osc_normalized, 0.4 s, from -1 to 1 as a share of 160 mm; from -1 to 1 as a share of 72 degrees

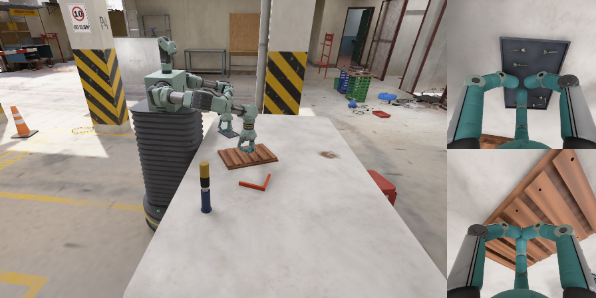R 554 -257 68, 1 4 -100, -67 74 2, 1, tips 0 -10 132, 7 4 131, -7 3 130. L 381 128 17, 0 0 -100, 25 97 0, 11, tips 0 13 132, 12 -7 133, -12 -7 132. Base. Camera 585 -1430 702, -13 88 -47, 99 14 0

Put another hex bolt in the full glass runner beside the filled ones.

[0.010, -0.050, -0.088, -0.014, 0.002, 0.000, 1.00, 0.000, 0.000, 0.000, 0.000, 0.000, 0.000, 0.000, 0.000, 0.000, 0.000, -0.004, -0.002, 0.000, 0.000, 0.000, 0.84, 0.000, 0.000, 0.000, 0.000, 0.000, 0.000, 0.000, 0.000, 0.000, 0.000, 0.000, 0.000]
